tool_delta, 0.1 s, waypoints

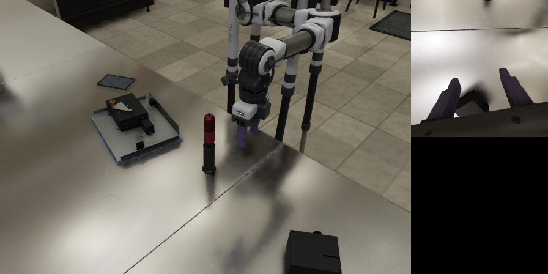R 110 589 708, -1 100 1, 55 0 84, 59. Base. Camera 856, 0 64 77, 100 0 0

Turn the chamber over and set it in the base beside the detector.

R500500500500500500500 B545614500
